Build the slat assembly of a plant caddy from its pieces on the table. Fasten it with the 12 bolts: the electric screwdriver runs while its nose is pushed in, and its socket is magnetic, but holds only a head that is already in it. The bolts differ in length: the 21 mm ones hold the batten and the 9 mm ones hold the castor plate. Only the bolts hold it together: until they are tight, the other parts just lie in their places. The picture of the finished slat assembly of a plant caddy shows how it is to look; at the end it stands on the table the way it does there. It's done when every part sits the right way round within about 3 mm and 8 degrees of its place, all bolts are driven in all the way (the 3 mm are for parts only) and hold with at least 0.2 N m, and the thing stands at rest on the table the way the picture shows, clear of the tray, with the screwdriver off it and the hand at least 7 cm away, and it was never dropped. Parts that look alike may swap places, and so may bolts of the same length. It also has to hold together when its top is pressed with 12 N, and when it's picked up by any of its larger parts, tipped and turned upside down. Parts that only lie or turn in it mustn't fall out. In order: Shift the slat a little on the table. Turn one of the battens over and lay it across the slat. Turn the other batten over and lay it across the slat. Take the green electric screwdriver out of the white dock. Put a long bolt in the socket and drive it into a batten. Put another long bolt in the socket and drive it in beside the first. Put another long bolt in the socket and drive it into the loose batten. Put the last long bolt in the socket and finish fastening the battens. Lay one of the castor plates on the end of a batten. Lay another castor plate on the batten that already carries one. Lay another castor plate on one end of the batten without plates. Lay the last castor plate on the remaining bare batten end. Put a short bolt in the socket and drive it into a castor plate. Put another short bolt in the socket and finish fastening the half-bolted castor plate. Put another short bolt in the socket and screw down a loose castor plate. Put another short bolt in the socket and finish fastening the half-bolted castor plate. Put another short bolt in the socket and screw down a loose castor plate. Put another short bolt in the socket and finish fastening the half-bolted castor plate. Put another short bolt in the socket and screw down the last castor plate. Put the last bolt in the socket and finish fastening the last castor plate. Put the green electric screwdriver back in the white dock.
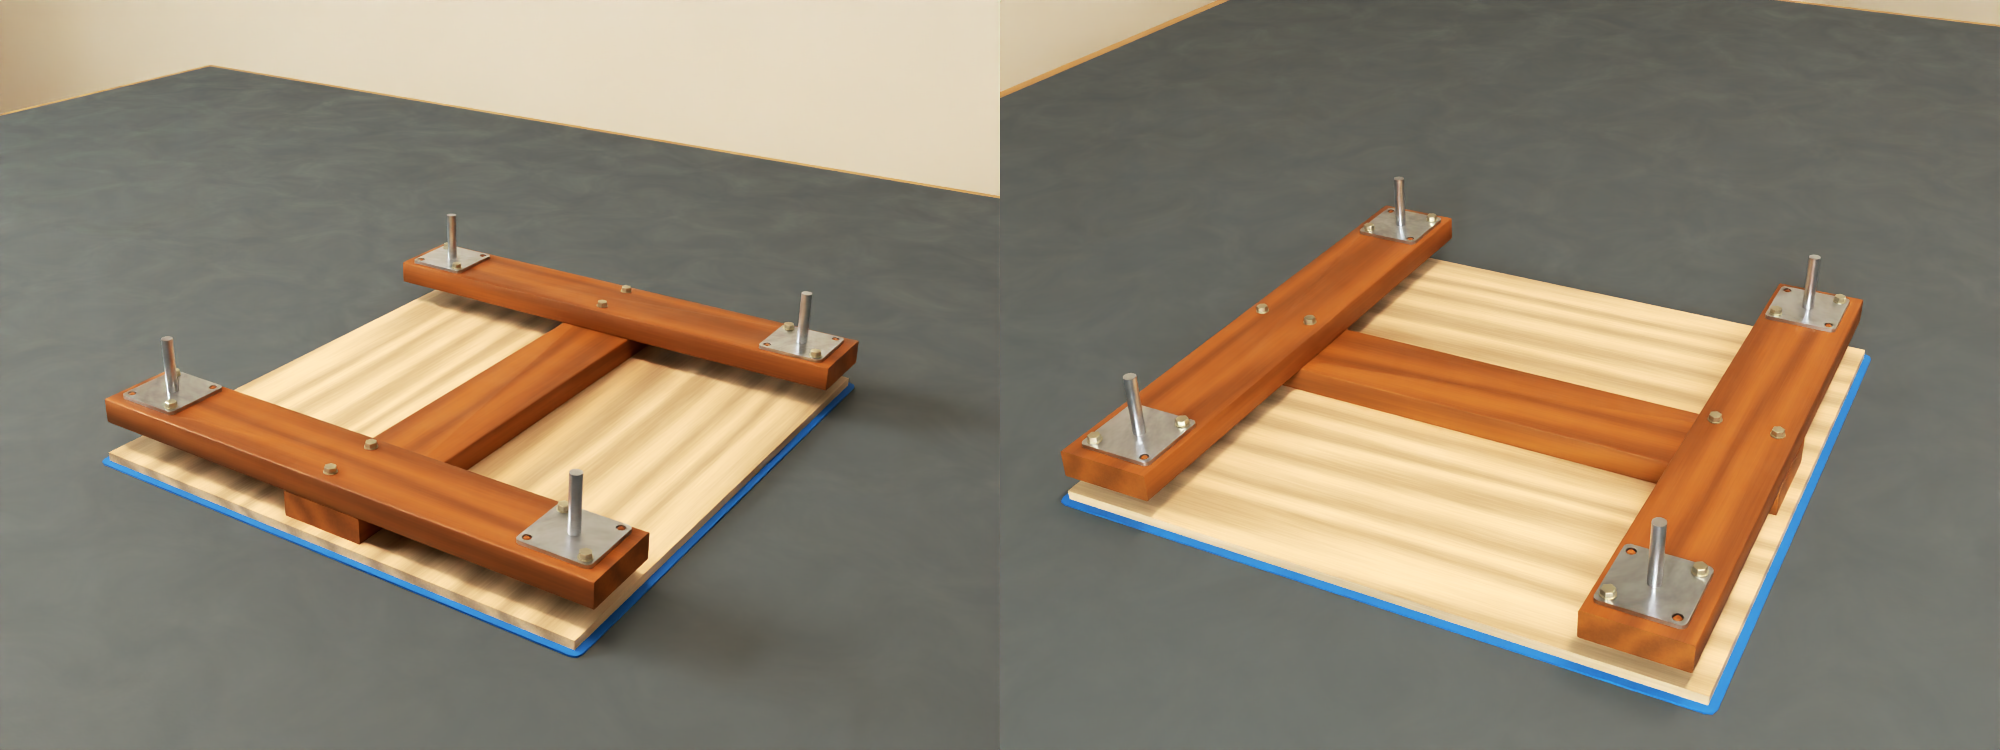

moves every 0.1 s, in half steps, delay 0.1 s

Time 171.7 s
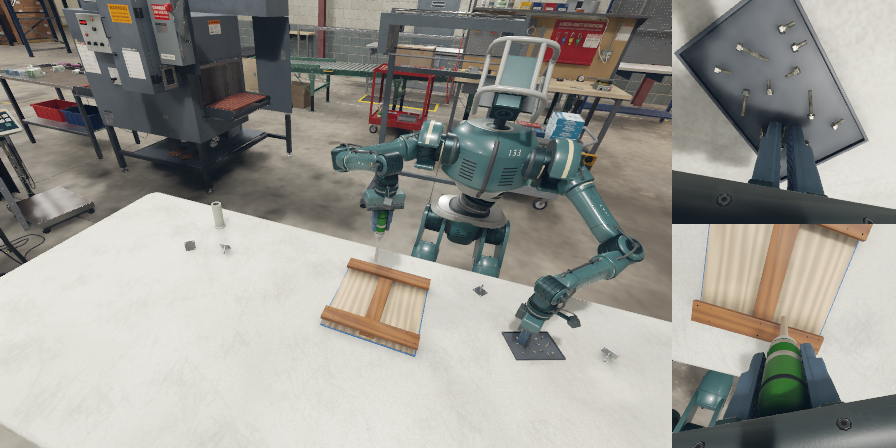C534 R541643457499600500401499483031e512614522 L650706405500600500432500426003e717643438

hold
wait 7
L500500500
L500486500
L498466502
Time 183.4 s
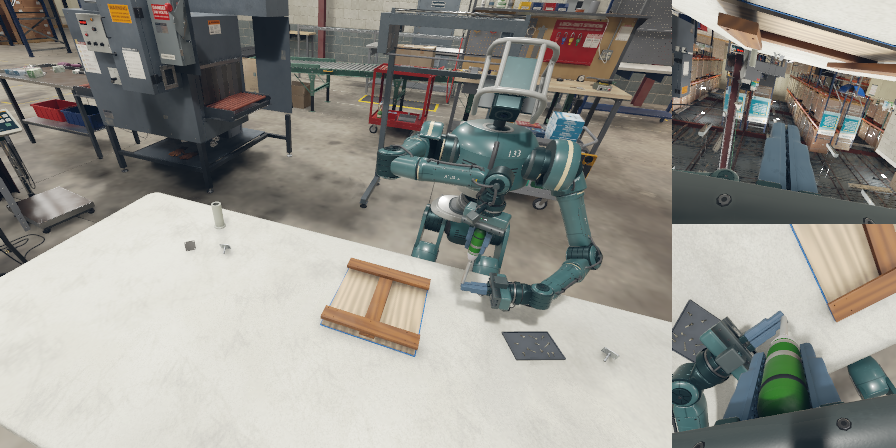C534 R606641432499600500426499567031e546595477 L605677433404510526474500404001e718668463

R500502500500530500500
R500498500500512500500
R500498500
hold
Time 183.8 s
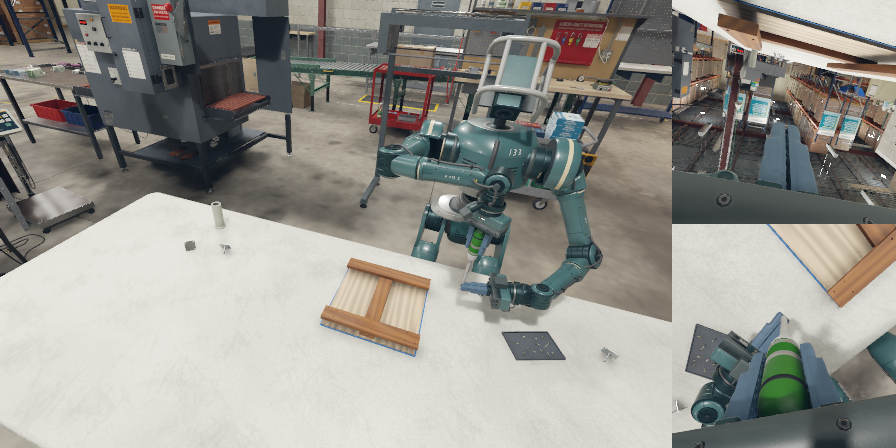C534 R606642432499600500439499579031e546596477 L605677433404510526474500404001e718668463

hold
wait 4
L500500500500500500514
L500500500500500500508
hold
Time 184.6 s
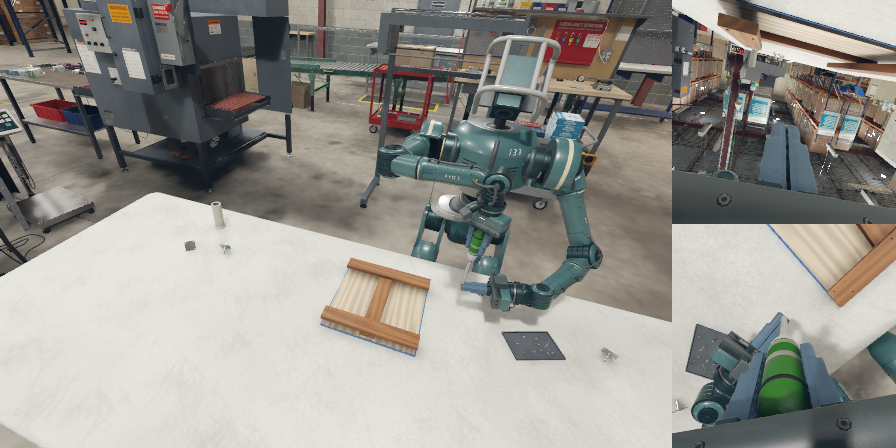C534 R606642432499600500439499579031e546596477 L605677433404510526474500404008e718668463

hold
R496496504500498500500 L508500499
R487488511500492500500 L527498492
R472484524500482500500 L544498482497500494500
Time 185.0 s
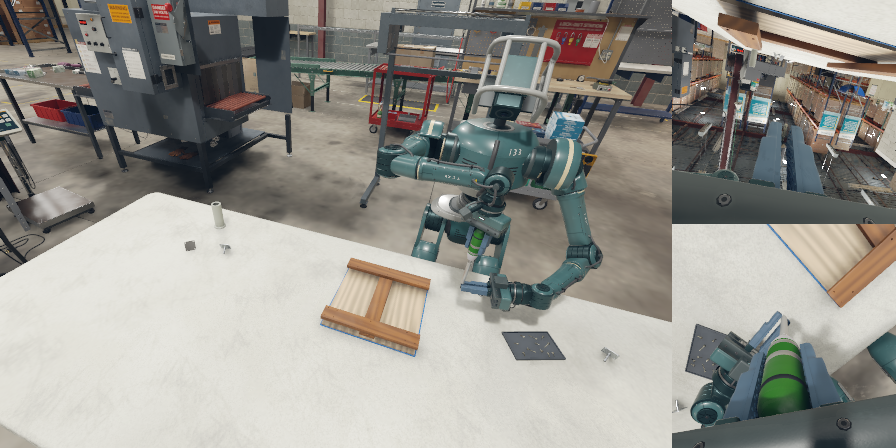C534 R605641433499600500438499578031e544595478 L607677433404510526474500404007e720668464

R452494540500468500500 L555502469490502475500
R435504553500458500500 L560508459484502456500
R427508560500454500500e432508562 L560512455481502446500
R426508562502454500500 L560514451479504442500
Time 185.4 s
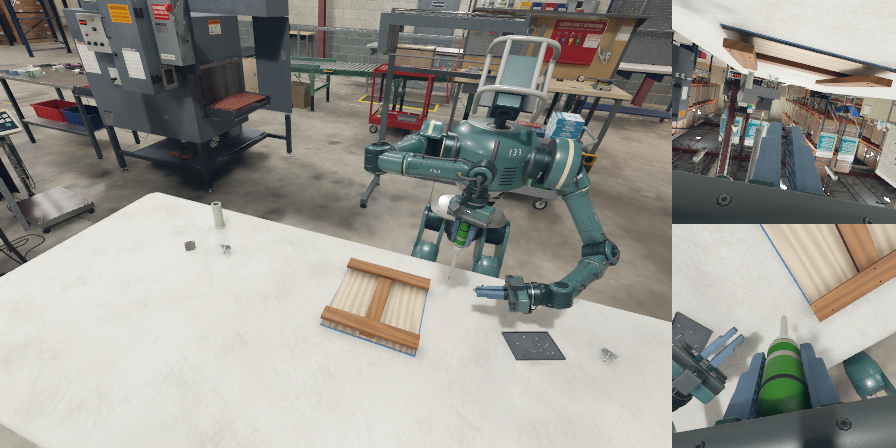C534 R592641444499600499417500555031e531597489 L621679424412540525472497404007e730656455

R426508562502454500500 L561518447479504442500
R424508562500452500500 L561520447479504442500
R424508562500452502500 L563524449479504442500
R427508560502452502500 L565524447479506442500
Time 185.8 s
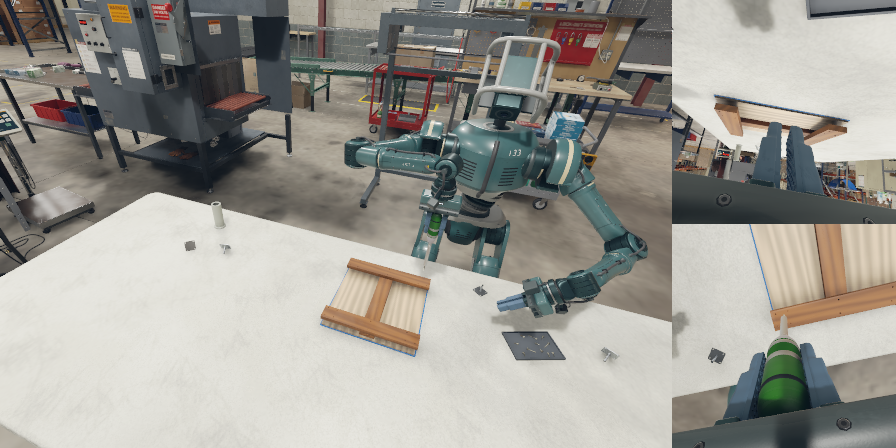C534 R577643457499600498404500526031e518601507 L633683414435574519468495405007e730644444

R427508560502452500500 L567526447481506440500
R431510556500456500500 L567528447481506440500
R444520547500464500500 L565530447481506442500
R459534535502474500500 L560530453484506448500
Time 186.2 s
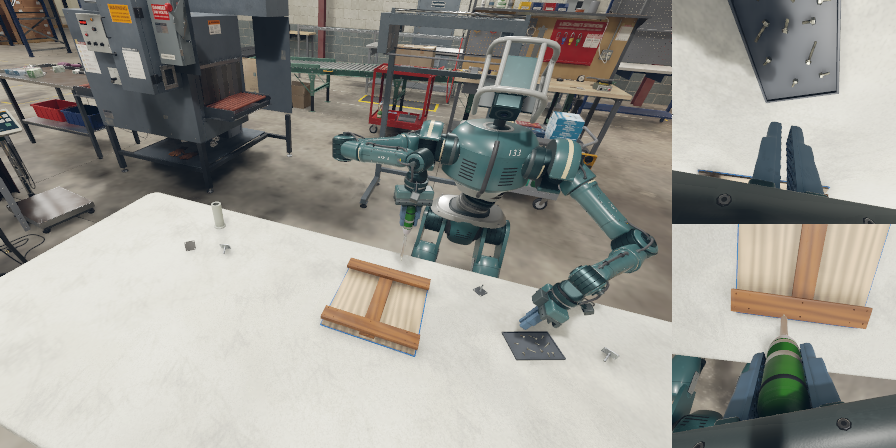C534 R562646469500600498400499492031e511604527 L648689402475597507462497408007e723637437

R479546516502486502500e495510534 L541528469489506463500
R494546503 L523526484494504477500
R500532500 L510526495497502490500
R502522500 L504522498
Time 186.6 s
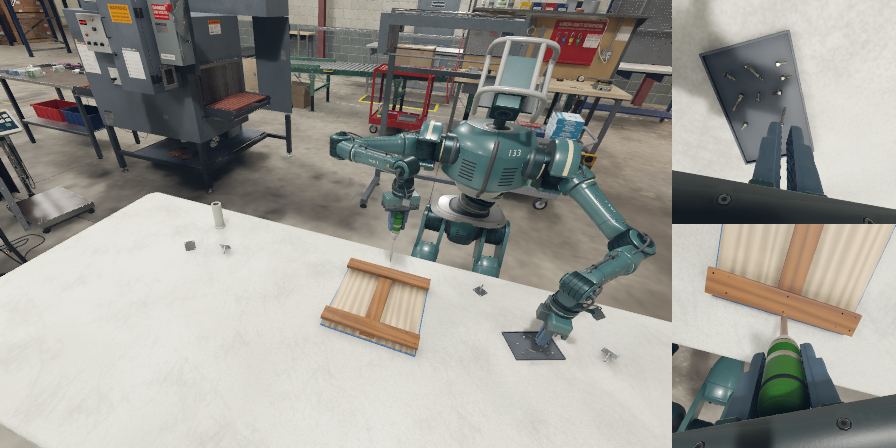C534 R557655473499600499402499483031e510607531 L656695395500600501458500409007e719637435

R502518500 L500512500
R500514500
R500506500
hold
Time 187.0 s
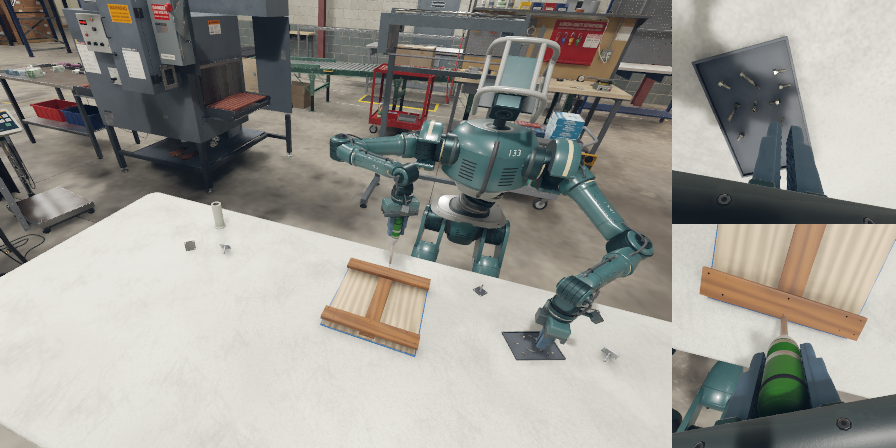C534 R558659473499600499401499483031e510608531 L656697395500600500458500409007e719637435

hold
hold
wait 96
L500504502
R500504502 L496516502e496500500
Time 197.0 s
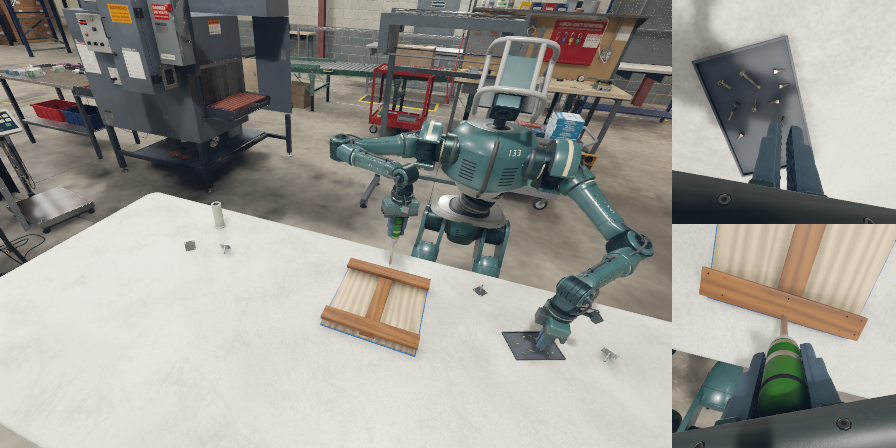C534 R558659473499600499401499483031e510608531 L656697395500600500458500409007e719638436

R502508502 L494526503
R502508502 L494528503
R502506500 L496526504
R500504500 L498520502
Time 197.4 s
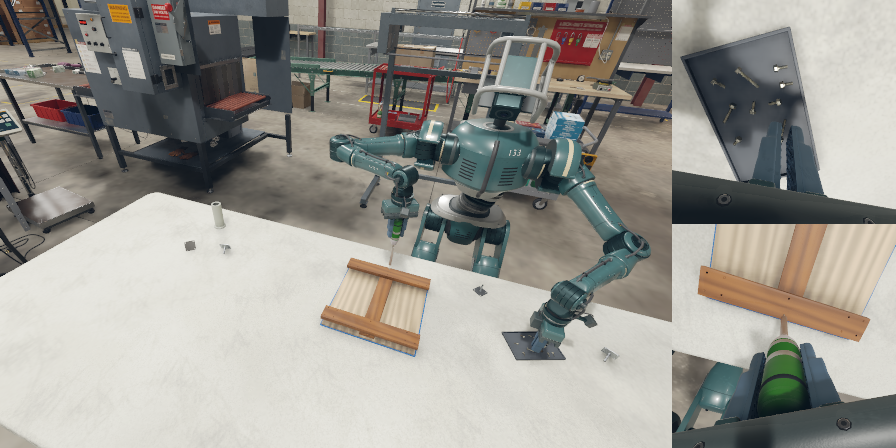C534 R558661473499600499401499483031e510608532 L655703396500600500458500409007e717639436

L500516500
L500512500
L500510500
L500508500
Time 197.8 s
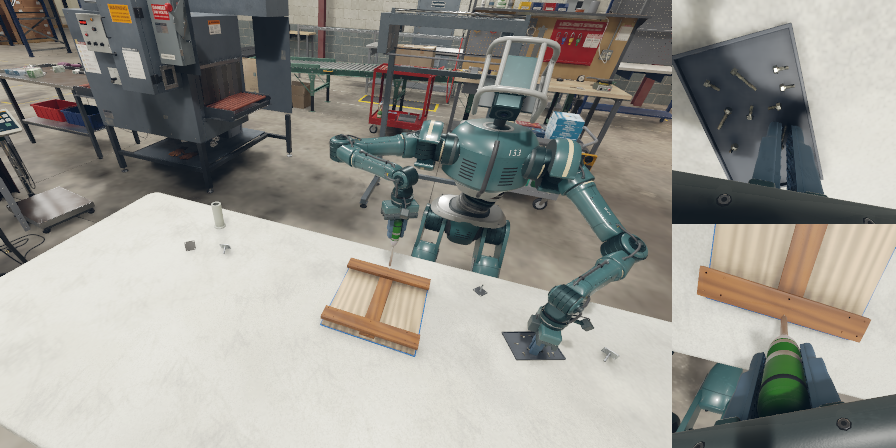C534 R558661473499600499401499483031e510608532 L655706396500600500458500409007e717640436

hold
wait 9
R500500500
R500502500
hold
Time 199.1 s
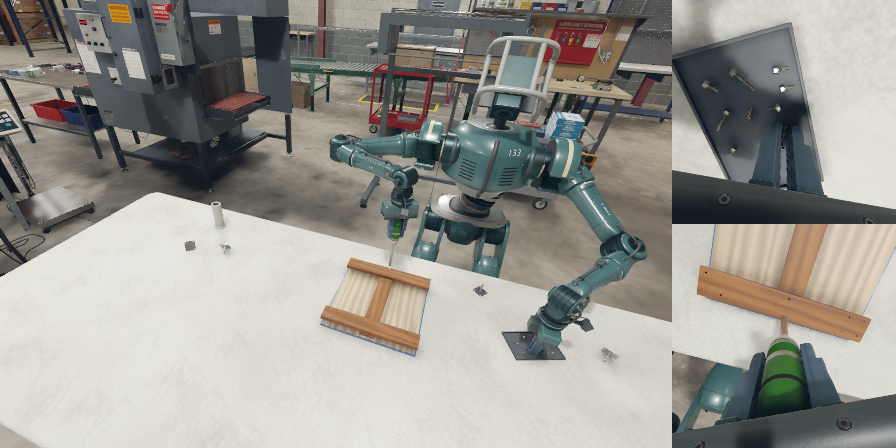C534 R558662473499600499401499483031e510608532 L655706396500600500458500409007e717641436

hold
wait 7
L500502500500498500493
R502504500
R502510500 L500502500500500500500
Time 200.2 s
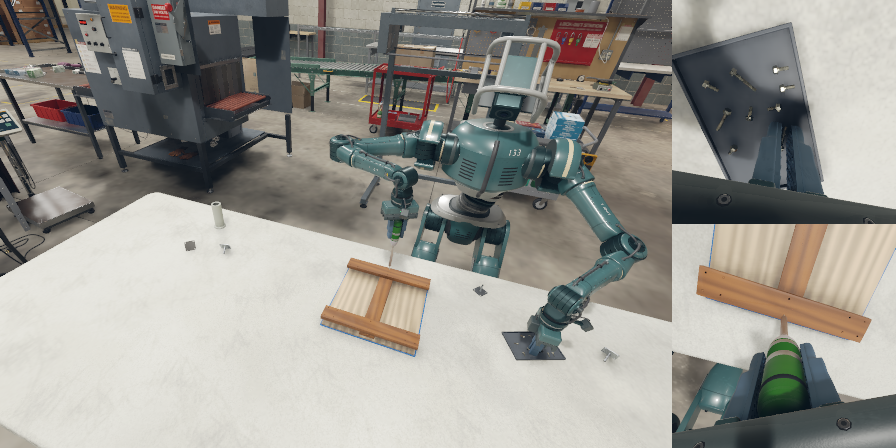C534 R558662473499600499401499483031e510609532 L655706396500600500459500409003e717641436

R500512500
R500510500
R500510500
R500508500
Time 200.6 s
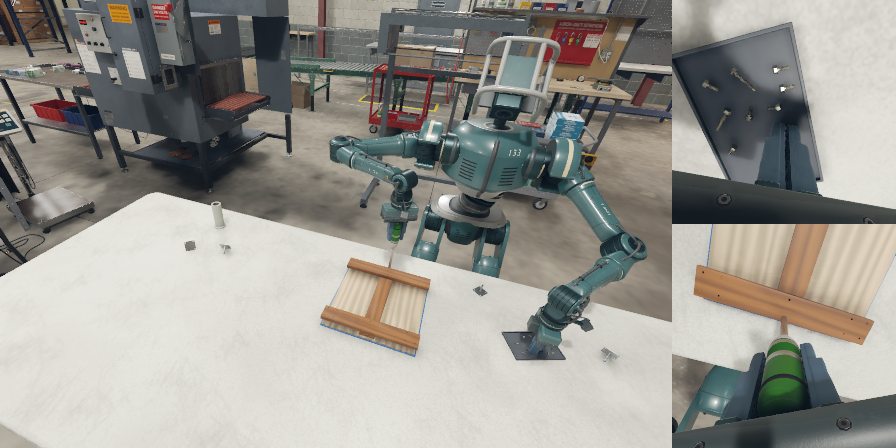C534 R558664473499600499401499483031e510609532 L655706396500600500458500409002e717641436

R500508500
R500508500500500498500
hold
hold
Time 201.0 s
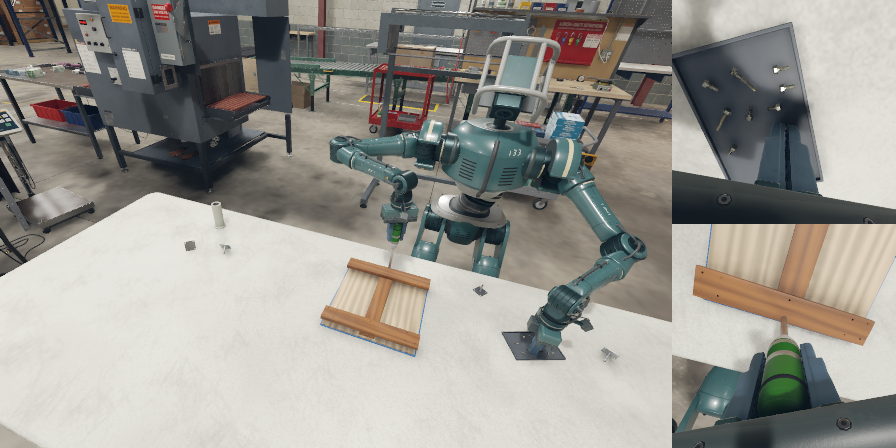C534 R558665473499600499401499483031e510610532 L655706396500600500458500409002e717641436

hold
hold
hold
L498488502
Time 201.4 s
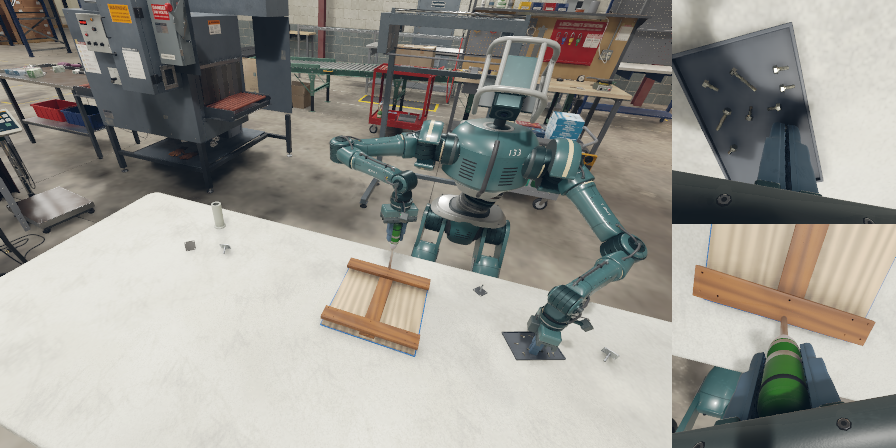C534 R558665473499600499401499483031e510610532 L655706396500600500458500409002e717641436

R502508500 L496468504
R502510500 L483454515505498514500
L465450529511496533500
L452452540514496547500
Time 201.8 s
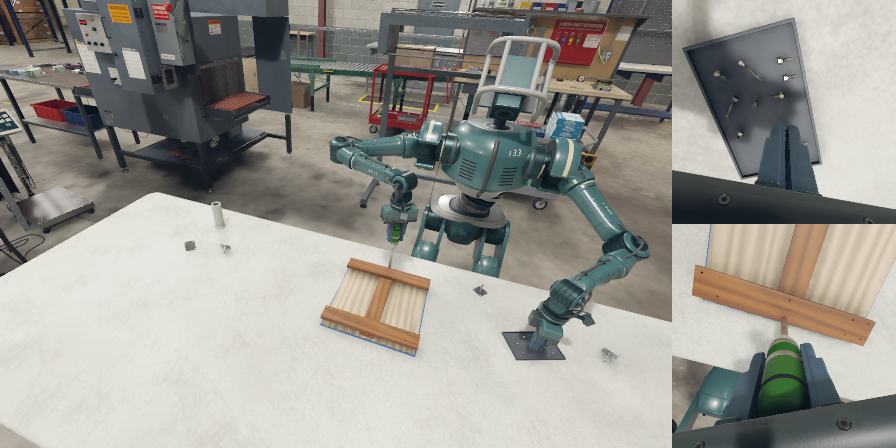C534 R558665473499600499401499483031e510610532 L652699399492600503459499409002e721639437

R500508500 L442454543516494554500e542506522
L440458547519494556500
L442462547519494556500
L444466545519494558500
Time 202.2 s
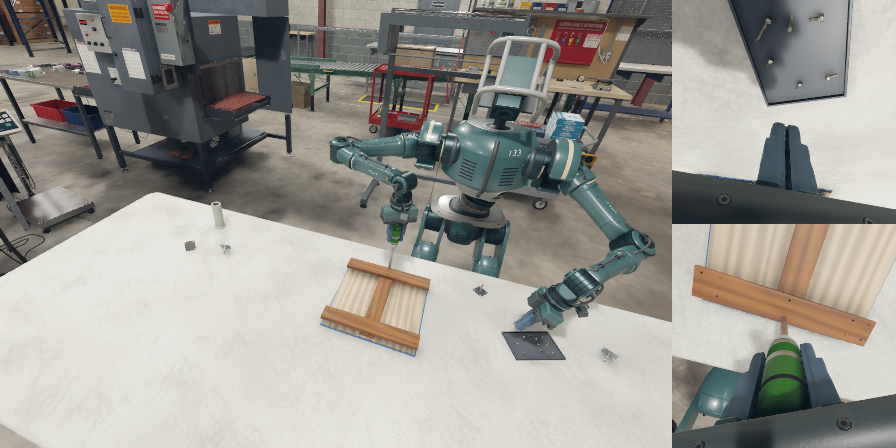C534 R558666473499600499401499483031e510610532 L639689409453587513465495407002e729642443

L444468545519496558500
L444470545521496556500
R500508500 L446474548521496556500
L448478546519498556500
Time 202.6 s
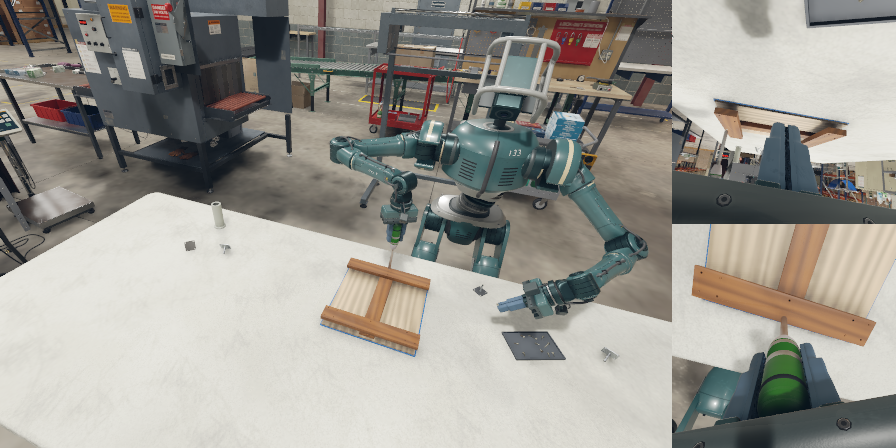C534 R558666473499600499401499483031e510610532 L627681419421556522470496405002e732652452

R502508500 L448480546521498554500
L454484540520498548500
L465488533515498541500
L478494520510498527500
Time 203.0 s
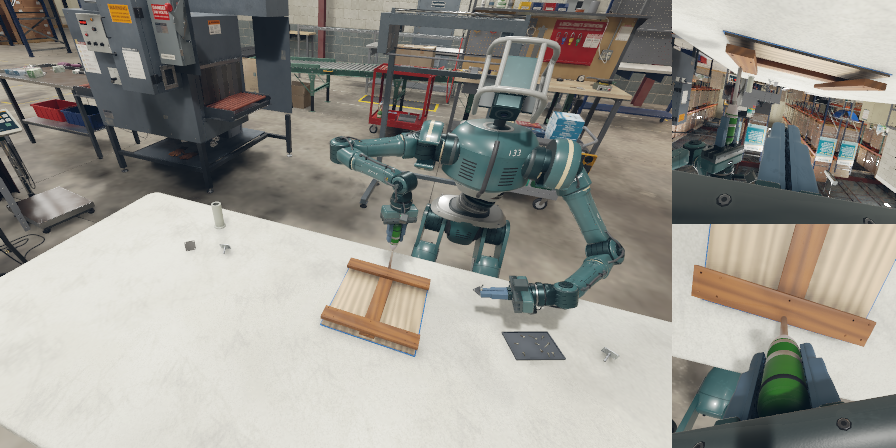C534 R558666473499600499401499483031e510610532 L617677428405518526473499404002e726665462

R500508500 L491498507
hold
hold
hold
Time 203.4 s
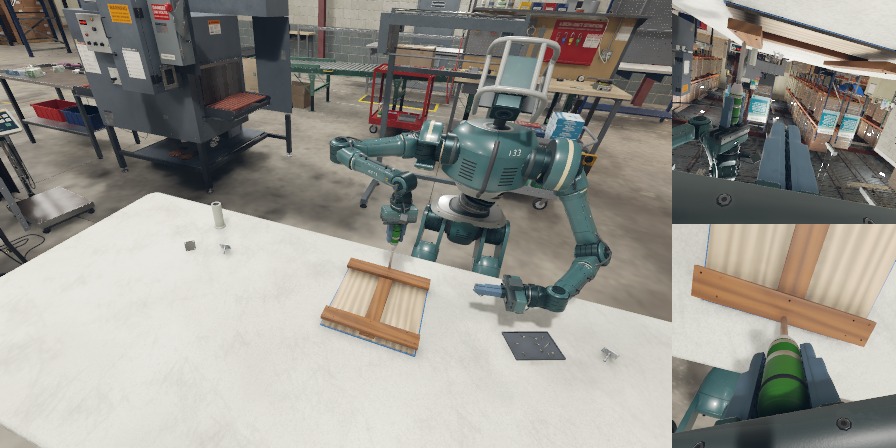C534 R558666473499600499401499483031e510610532 L615676430404510526474500403002e725666464

R502508502
hold
hold
hold
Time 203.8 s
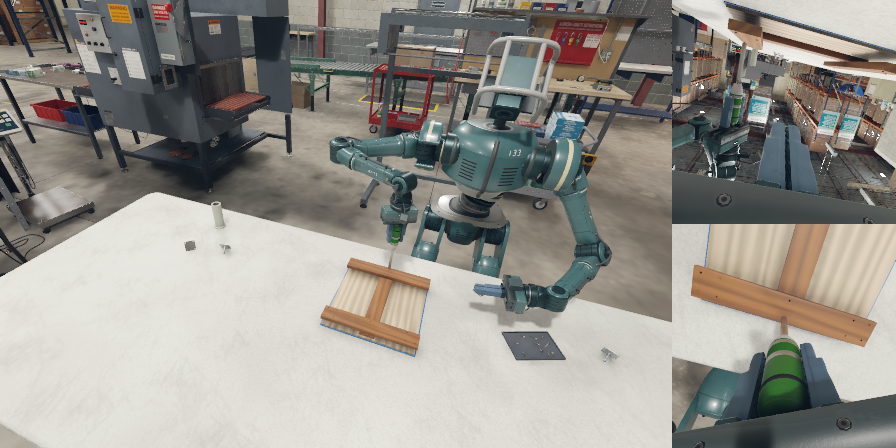C534 R558666473499600498401498483031e510610532 L615676430404510526474500403002e725666464

hold
R500508500
hold
hold
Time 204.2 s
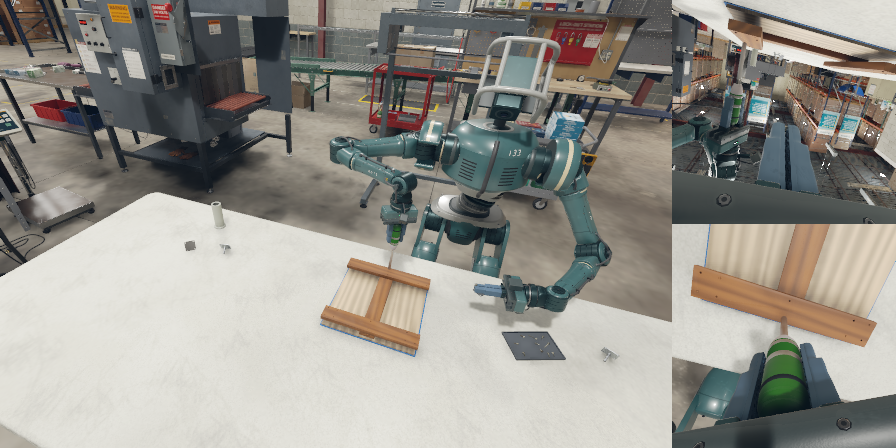C534 R558666473499600499401499483031e510610532 L615676430404510526474500403002e725666464

hold
hold
hold
R502508500
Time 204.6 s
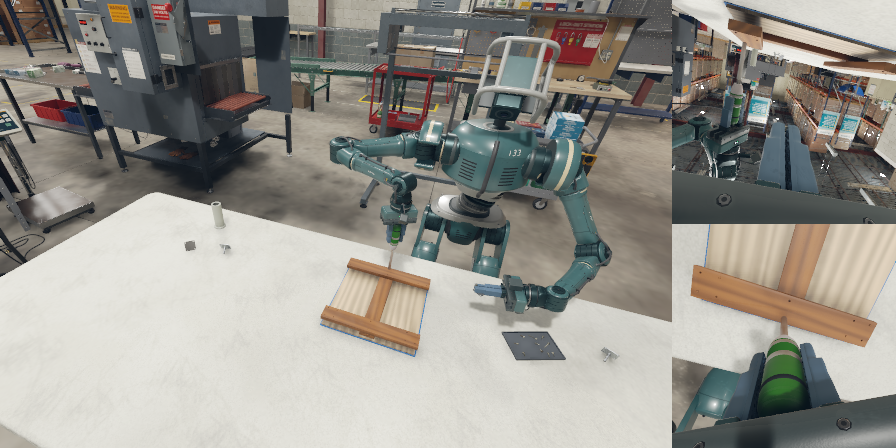C534 R558666473499600499401499483031e510610532 L615676430404510526474500403002e725666464

hold
hold
hold
hold
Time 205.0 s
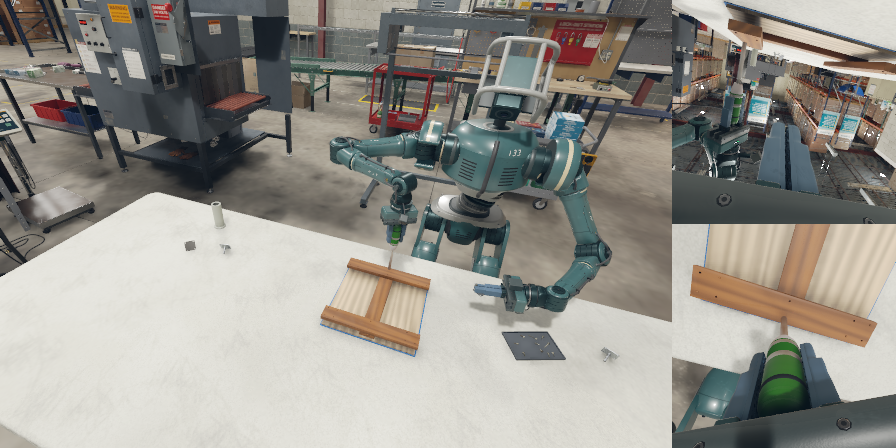C534 R558667473499600499402498482031e510610532 L615676430404510526474500403002e725666464

hold
hold
hold
hold
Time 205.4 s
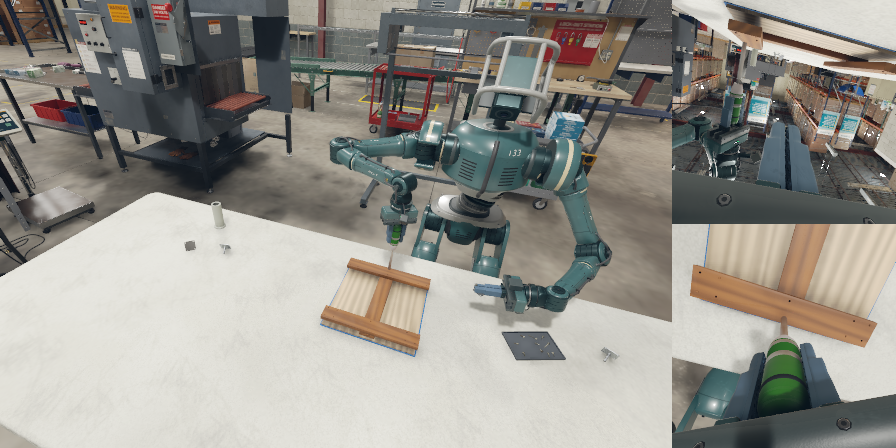C534 R558667473499600499401499483031e510610532 L615676430404510526474500403002e725666464

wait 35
R500502502
R500498502
hold
hold
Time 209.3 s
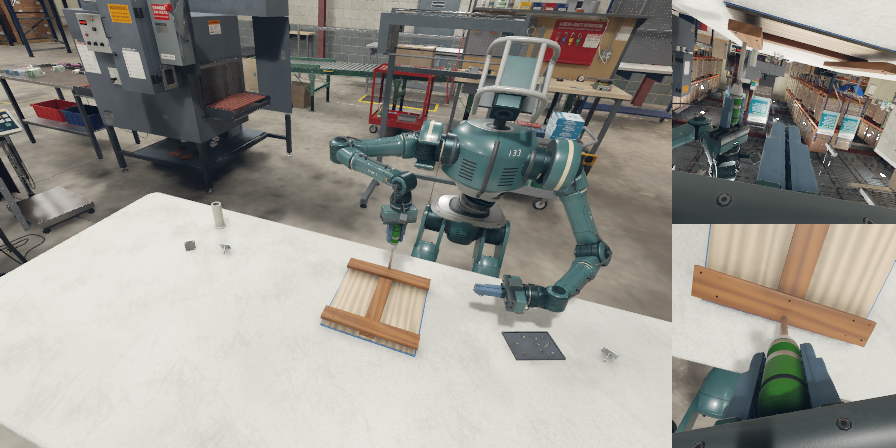C534 R558666473499600498401499483031e510610532 L615676430404510526474500403002e725666464

R502502500500502500500
R502502500500504500500
R502502500500504498500
R500502500500504498500
R500502500500506498500
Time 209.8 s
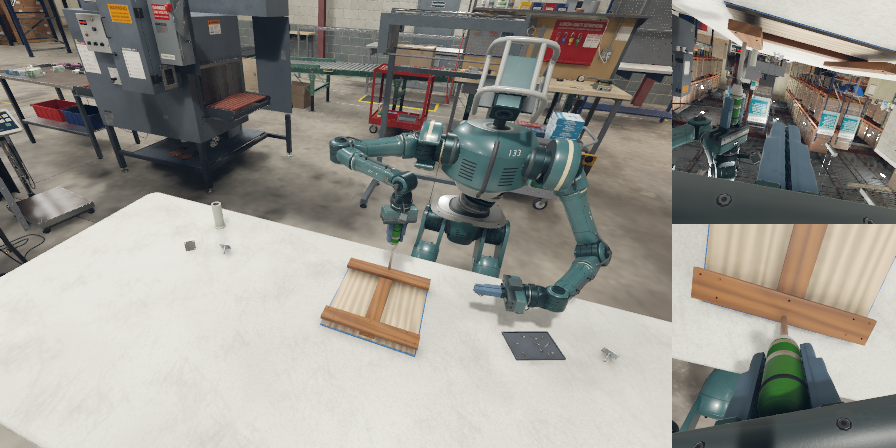C534 R558666473499600498401499485031e510610532 L615676430404510526474500403002e725666464

hold
R502502500500502500500
hold
hold
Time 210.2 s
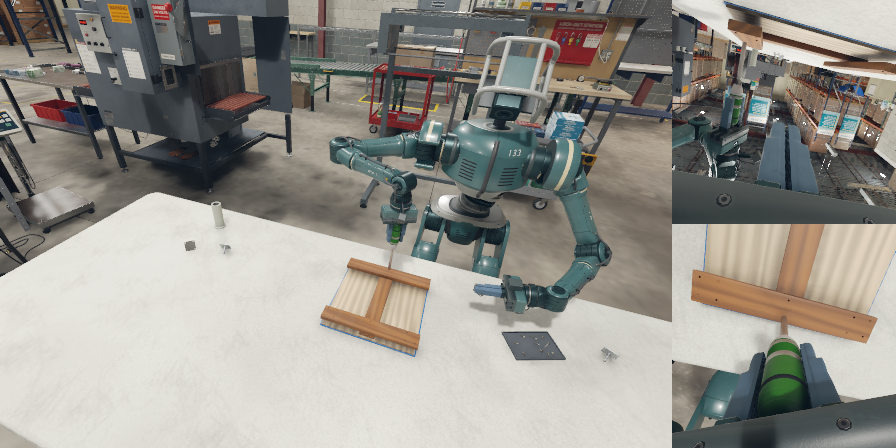C534 R558666473499600498401498488031e510610532 L615676430404510526474500403002e725666464

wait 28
R500504500500502498500
R500504500500504498500
R500502500500506498500
R500502500500506498500
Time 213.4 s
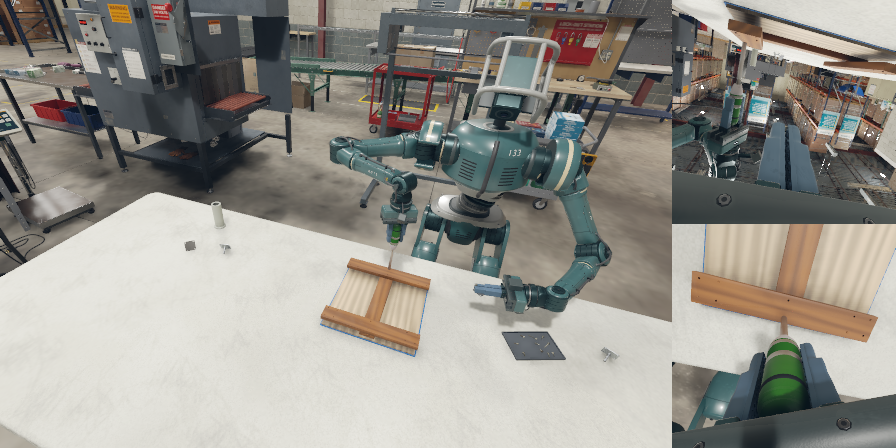C534 R558666473499600498401499490031e510610532 L615676430404510526474500403002e725666464

R502502500500506500500
R502502500500506500500
R500502500500506498500
R500502500500506498500
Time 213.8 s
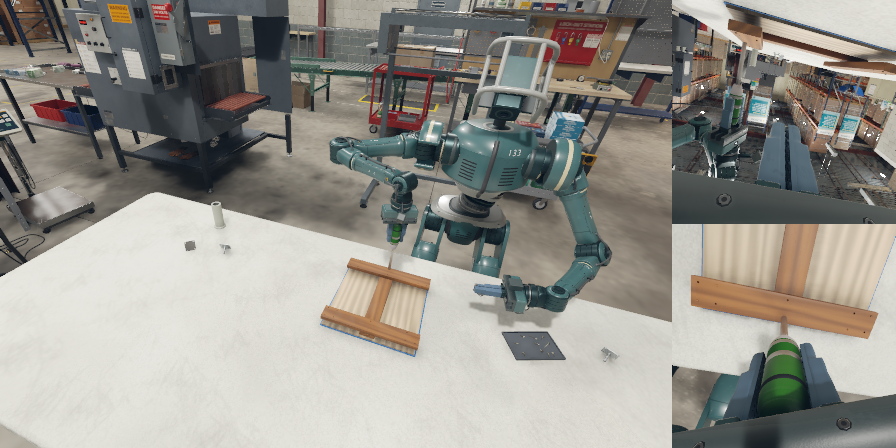C534 R558666473499600499400498495031e510610532 L615676430404510526474500403002e725666464

R502502500500506500500
R502502500500506500500
R500504500500506498500
R500504500500506498500
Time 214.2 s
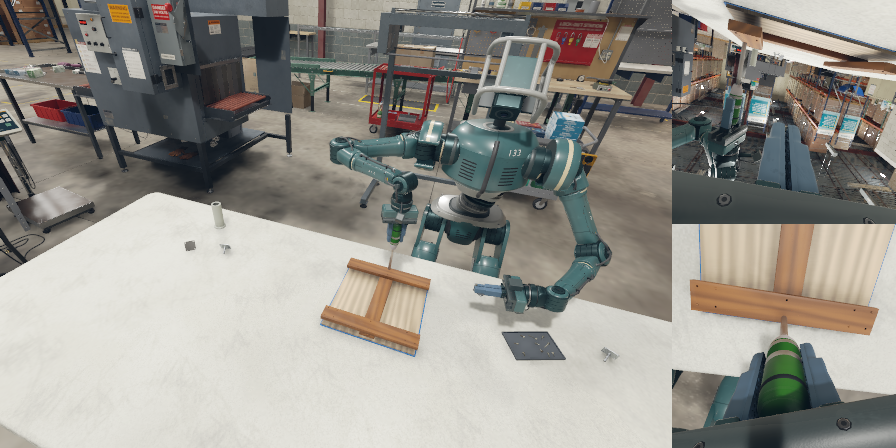C534 R558666473498600499400498499031e510610532 L615676430404510526474500403002e725666464

R500502500500506498500
R500502500500506500500
R500502500500506500500
R500502500500506498500
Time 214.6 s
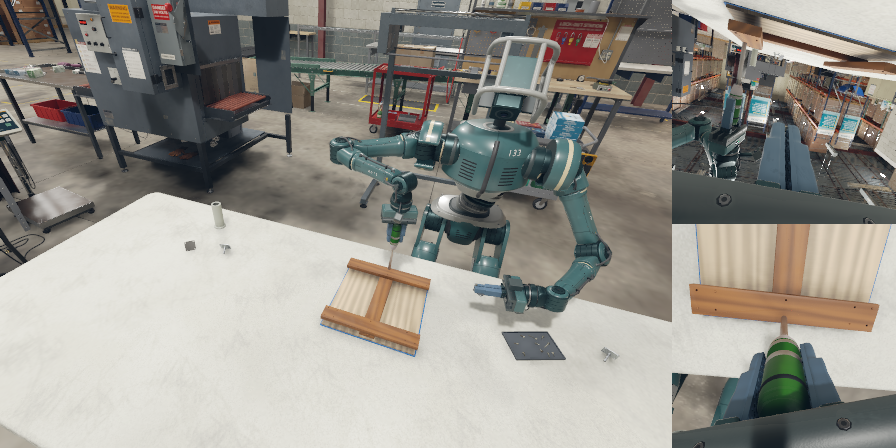C534 R558666473499600499400499504031e510610532 L615676430404510526474500403002e725666464

R500504500500506498500
R502504500500506500500
R502502500500506500500
R500502500500506498500
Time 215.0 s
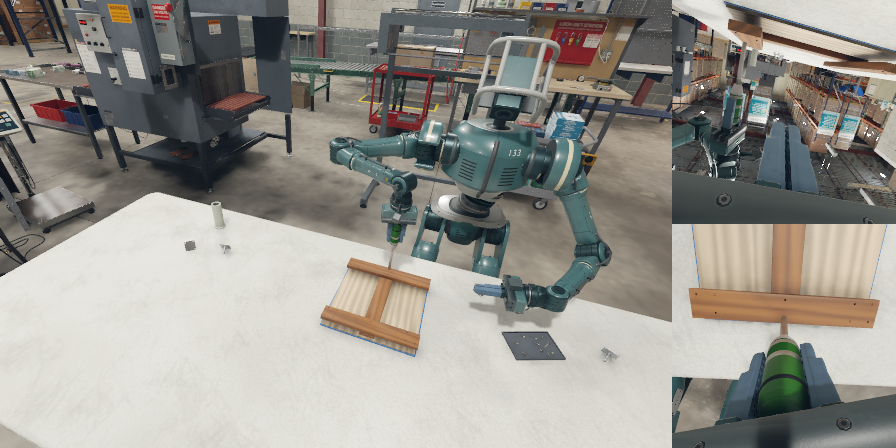C534 R558666473498600499400498508031e510611531 L615676430404510526474500403002e725666464

R500502502500506498500
hold
hold
hold
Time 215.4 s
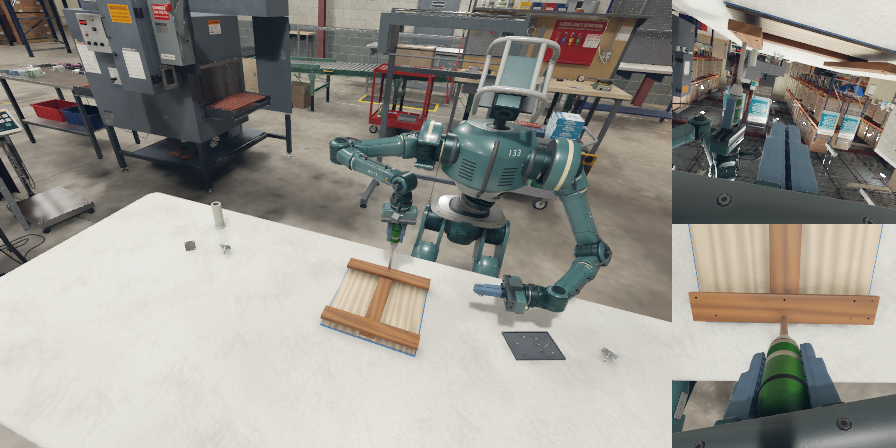C534 R558666473499600499401499511031e510611532 L615676430404510526474500403002e725666464

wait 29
R502500500
hold
hold
hold
R500498500500504498500
